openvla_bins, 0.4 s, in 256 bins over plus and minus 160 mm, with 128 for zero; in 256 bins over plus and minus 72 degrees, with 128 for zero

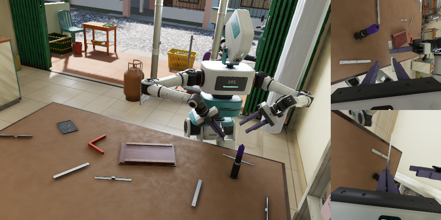R 319 140 1436, 63 73 27, 77 -52 -38, 3. L 439 94 1413, -76 52 39, -63 -73 -27, 50. Base. Camera 1703, 9 -88 -46

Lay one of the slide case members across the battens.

112 126 130 127 132 130 0 112 127 126 127 132 130 99 128 128 115
